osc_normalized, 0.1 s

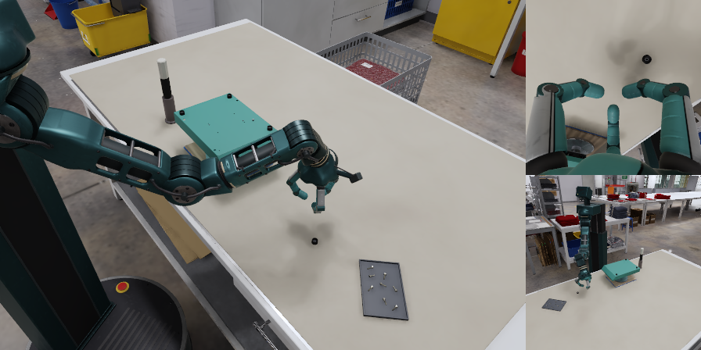R 565 330 74, -3 0 -100, -52 -85 1, 29, tips 0 -23 136, 20 11 136, -20 11 136. Base. Camera 717 -390 813, -28 69 -67, 93 38 1

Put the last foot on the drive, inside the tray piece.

[0.044, -0.094, -0.055, -0.005, -0.008, -0.046, 0.59, 0.000, 0.000, 0.000, 0.000, 0.000, 0.000, 0.000, 0.000, 0.000, 0.000, 0.000, 0.000]
